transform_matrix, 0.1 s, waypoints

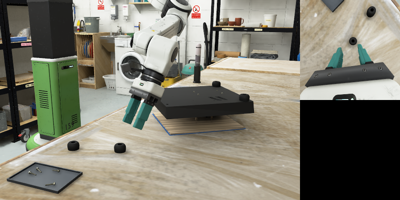R 672 -484 86, -22 -42 -88, -89 46 0, 47. Base. Camera 1106 -1212 375, -45 86 -26, 89 46 0
matrix: -0.407 -0.886 -0.225 0.672 -0.780 0.465 -0.419 -0.484 0.475 0.005 -0.880 0.086; gripper: 0.047
base: 0.000 0.000 0.000

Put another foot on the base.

matrix: -0.447 -0.869 -0.212 0.641 -0.787 0.495 -0.370 -0.508 0.426 0.001 -0.905 0.059
